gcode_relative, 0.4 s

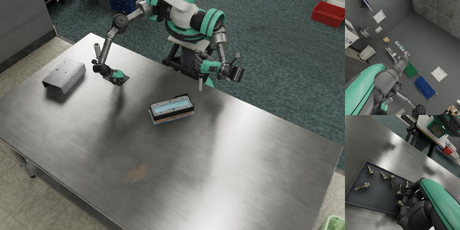R 580 -185 -2, 1 -1 -100, -96 27 -2, 0, tips 17 40 103, 19 55 106, 7 45 63, -10 43 56, -22 42 51. L 518 324 423, -39 -91 10, -91 37 -17, 0, tips 66 -95 79, 22 -43 75, 5 -41 74, -11 -38 72, -29 -43 73. Base. Camera 1542 853 1349, -53 -35 -77, -54 84 -1

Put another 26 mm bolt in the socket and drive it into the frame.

T1 G91 G1 X0.0 Y-0.2 Z8.2
T1 M100 (thumb) 1.4 0.3 0.1
